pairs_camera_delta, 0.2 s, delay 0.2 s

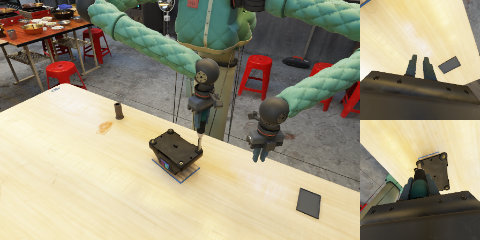R 81 10 891, -2 80 60, -76 38 -53, 32. L 287 138 850, -2 80 60, 99 -7 13, 18. Camera 797, 2 -80 -60

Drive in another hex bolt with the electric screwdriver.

R: position x=+1 y=+3 z=+3 rotation rx=+0.0 ry=+0.1 rz=-0.2 grip=-32 | L: position x=+0 y=+0 z=+0
